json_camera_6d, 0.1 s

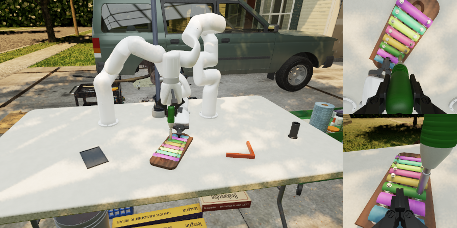R 42 101 1129, -11 69 -72, -99 -4 11, 0. L -2 -12 1047, 0 92 40, -99 7 -16, 35. Camera 1360, 0 -91 -41
{"right": {"position": [0.042, 0.101, 1.129], "rotation": [-0.044, -0.723, -0.689, -0.993, -0.043, 0.109], "gripper": 0.000}, "left": {"position": [-0.002, -0.012, 1.047], "rotation": [0.173, 0.391, -0.904, -0.985, 0.069, -0.158], "gripper": 0.035}}

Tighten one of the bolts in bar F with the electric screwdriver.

{"right": {"position": [0.041, 0.105, 1.131], "rotation": [-0.039, -0.717, -0.696, -0.993, -0.047, 0.104], "gripper": 0.000}, "left": {"position": [-0.003, -0.025, 1.041], "rotation": [0.171, 0.401, -0.900, -0.985, 0.073, -0.154], "gripper": 0.000}}
